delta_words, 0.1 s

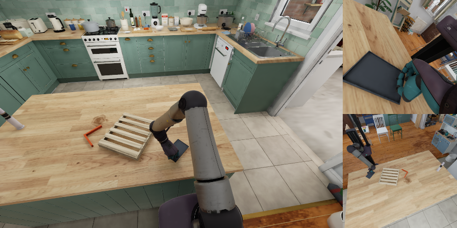R 11 798 416, 3 100 -2, 73 -4 -69, 0, tips 18 39 106, 19 52 108, 7 43 67, -10 41 60, -22 40 54. Base. Camera 810, 0 71 71, 100 0 0

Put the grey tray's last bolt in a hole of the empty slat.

R up 1 away 1 tipaway 0t500501499i500498499m500500500r500500500l500500500
